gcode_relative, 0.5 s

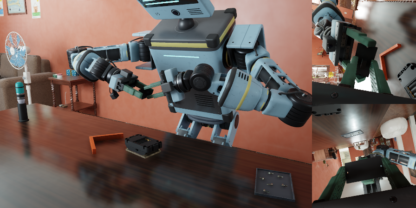R 428 -3 199, -9 93 -35, -100 -9 0, 67. L 426 16 204, 9 -94 -32, -4 32 -95, 24. Base. Camera 1237 604 414, -80 -55 -25, -57 82 -1

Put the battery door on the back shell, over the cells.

T1 G91 G1 X0.0 Y0.0 Z0.0 A0.0 B0.0 C0.0 S57.0
T2 G91 G1 X0.0 Y-1.7 Z0.5 A0.0 B0.0 C0.0 S0.0
